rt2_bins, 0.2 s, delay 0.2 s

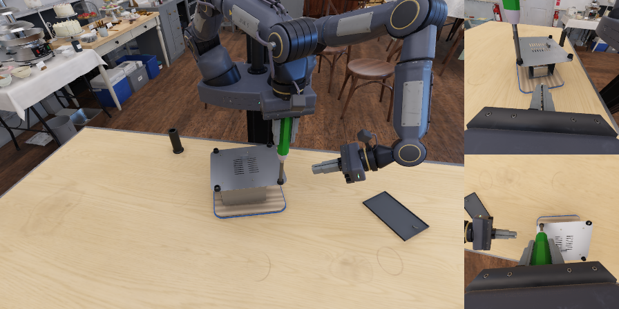R 527 171 290, 1 0 -100, 36 -93 1, 27. L 461 269 134, 0 -90 -44, -100 0 0, 2. Camera 1000 199 657, -71 -25 -66, -26 96 -8

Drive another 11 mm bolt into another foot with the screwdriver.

0 122 134 140 128 128 140 255 128 128 128 128 128 128 255
